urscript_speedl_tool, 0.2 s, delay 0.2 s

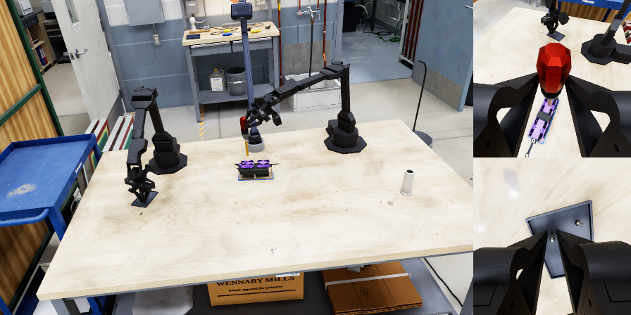R -506 985 1307, -1 100 -1, -86 0 50, 12. L -26 733 1465, -78 57 -25, -29 1 96, 30. Camera 1003, -5 52 85, 100 9 0

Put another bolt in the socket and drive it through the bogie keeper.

speedl(in_tool([-0.005, 0.002, -0.004, -0.02, -0.04, -0.01]), a=5) # right
rq_move(173) # right
speedl(in_tool([0.000, 0.000, 0.000, 0.00, 0.00, 0.00]), a=5) # left
rq_move(177) # left
